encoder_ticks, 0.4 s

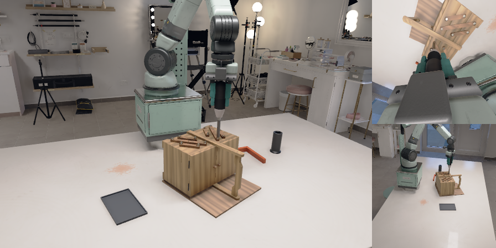R joints -56 24 -54 118 26 50 19, 391 51 299, 1 0 -100, -54 -84 -1, 35. Camera 1160 -374 549, -87 35 -35, 37 93 2
1412,2327,1432,3388,2349,2613,2268,35

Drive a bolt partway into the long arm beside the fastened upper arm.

1416,2334,1437,3391,2353,2611,2264,0
